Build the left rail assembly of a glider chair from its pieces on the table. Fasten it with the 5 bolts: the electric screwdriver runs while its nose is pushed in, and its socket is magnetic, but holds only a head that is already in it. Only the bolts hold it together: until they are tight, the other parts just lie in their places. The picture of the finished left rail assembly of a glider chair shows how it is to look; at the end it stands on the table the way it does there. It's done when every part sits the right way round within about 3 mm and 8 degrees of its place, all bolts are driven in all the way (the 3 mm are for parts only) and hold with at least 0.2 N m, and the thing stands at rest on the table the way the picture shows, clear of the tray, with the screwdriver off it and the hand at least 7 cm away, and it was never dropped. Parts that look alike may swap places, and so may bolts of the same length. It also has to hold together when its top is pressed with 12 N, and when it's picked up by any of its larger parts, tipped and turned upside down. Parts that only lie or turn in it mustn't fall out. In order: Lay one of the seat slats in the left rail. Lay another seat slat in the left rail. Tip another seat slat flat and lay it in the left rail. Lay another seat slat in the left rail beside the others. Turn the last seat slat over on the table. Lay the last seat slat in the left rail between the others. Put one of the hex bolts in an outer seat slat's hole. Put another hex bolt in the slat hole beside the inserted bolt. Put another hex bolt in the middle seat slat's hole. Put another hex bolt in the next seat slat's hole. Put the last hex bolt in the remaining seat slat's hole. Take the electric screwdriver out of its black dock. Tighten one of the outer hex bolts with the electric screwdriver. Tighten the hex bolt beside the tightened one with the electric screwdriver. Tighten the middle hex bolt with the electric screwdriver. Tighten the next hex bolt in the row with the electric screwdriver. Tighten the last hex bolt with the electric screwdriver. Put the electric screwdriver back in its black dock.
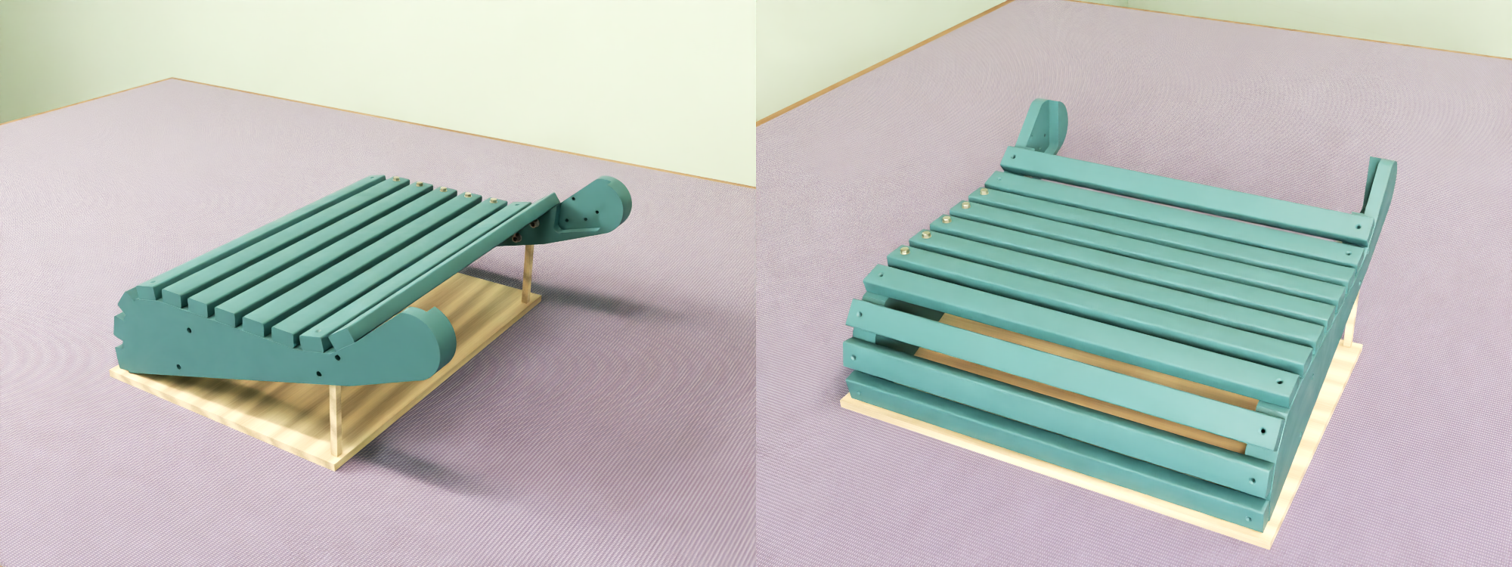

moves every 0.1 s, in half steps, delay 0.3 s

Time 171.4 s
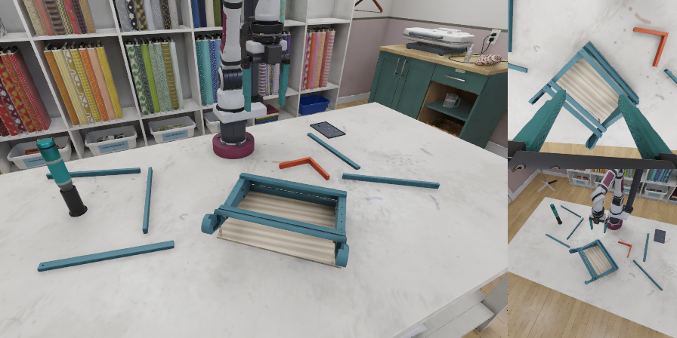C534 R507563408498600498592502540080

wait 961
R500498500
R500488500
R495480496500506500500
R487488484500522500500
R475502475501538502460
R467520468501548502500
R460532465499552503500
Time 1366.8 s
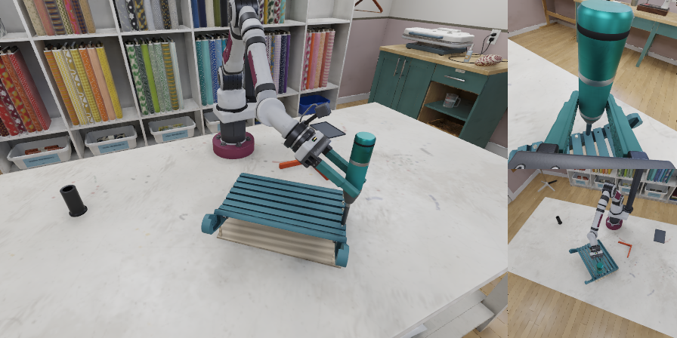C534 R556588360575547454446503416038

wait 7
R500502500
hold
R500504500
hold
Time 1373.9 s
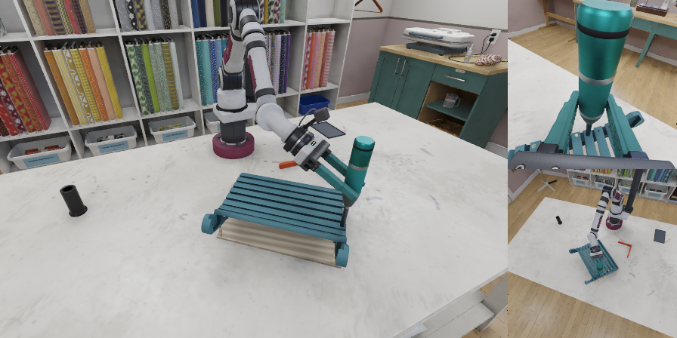C534 R556591360575546453446503416038

hold
hold
hold
hold
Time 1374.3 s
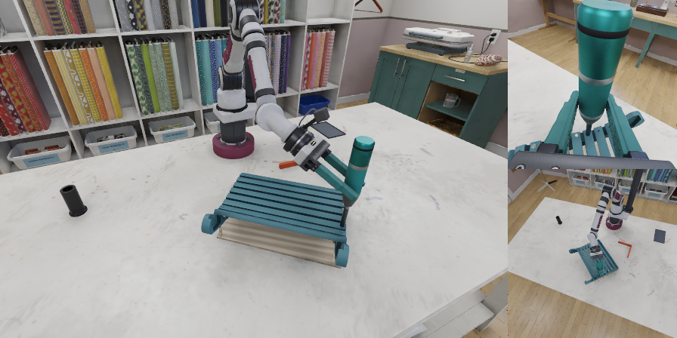C534 R556591360575546453446503416038

hold
hold
hold
hold
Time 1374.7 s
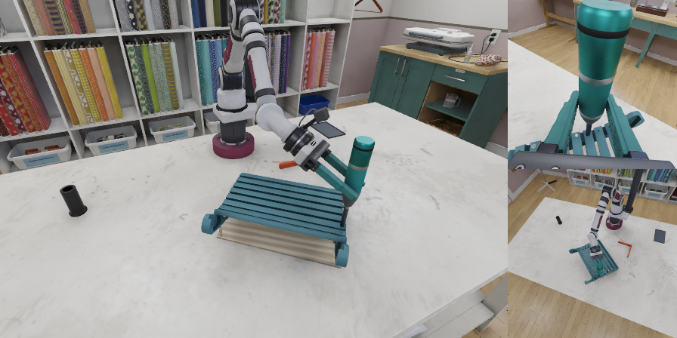C534 R556591360575546453446503416038

hold
hold
hold
hold
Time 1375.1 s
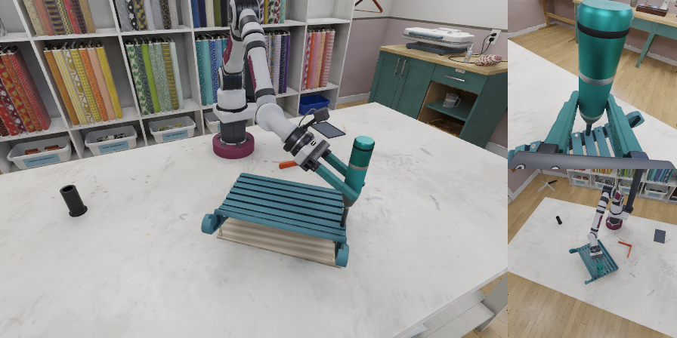C534 R556591360575546453446503416038

hold
hold
hold
hold
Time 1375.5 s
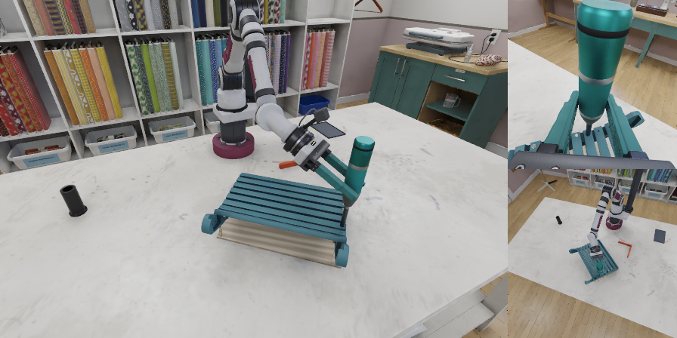C534 R556591360575546453446503416038

hold
hold
hold
hold
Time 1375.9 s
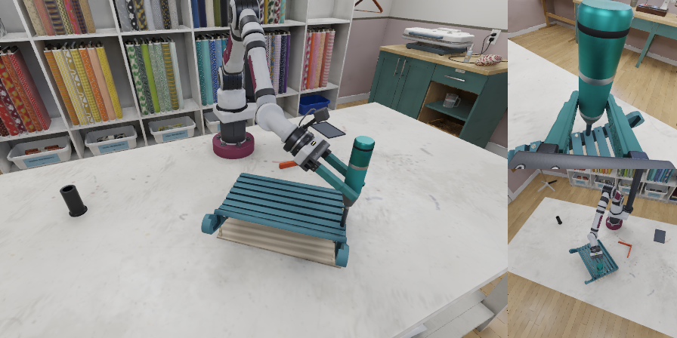C534 R556591360575546453446503416038

hold
hold
hold
hold
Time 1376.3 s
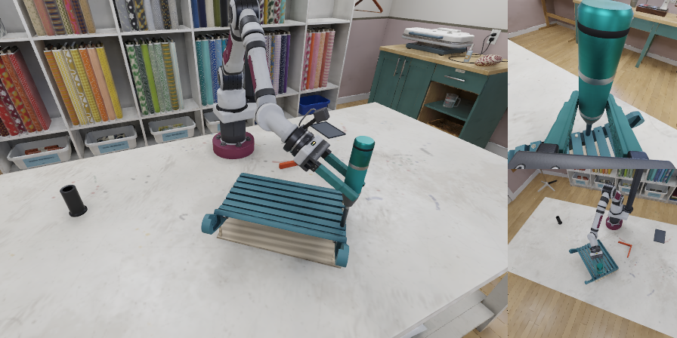C534 R556591360575546453446503416038

hold
hold
hold
hold
